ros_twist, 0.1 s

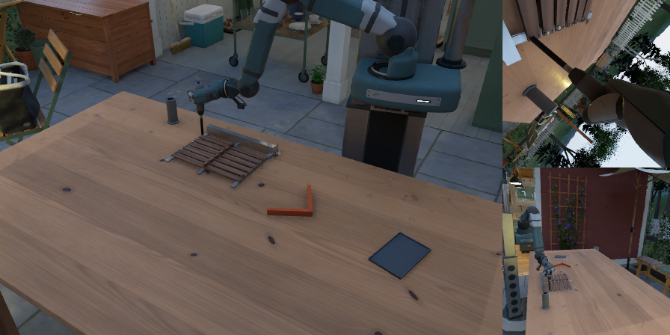R 55 -680 165, -57 -81 -16, 82 -55 -12, 0, tips 35 63 103, 20 36 69, 5 35 70. Base. Camera 1469 41 880, -79 -28 -55, -32 95 -1

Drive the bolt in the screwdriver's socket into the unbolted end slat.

twist: {linear: {x: -0.006, y: -0.004, z: 0.000}, angular: {x: 0.00, y: 0.00, z: 0.00}}
gripper: {position: 0.000}
thumb: {thumb_x: 0.000, thumb_y: 0.000, thumb_z: 0.000}
index: {index_x: 0.000, index_y: 0.000, index_z: 0.000}
middle: {middle_x: 0.000, middle_y: 0.000, middle_z: 0.000}
cmd_vel: {linear: {x: 0.000, y: 0.000}, angular: {z: 0.00}}
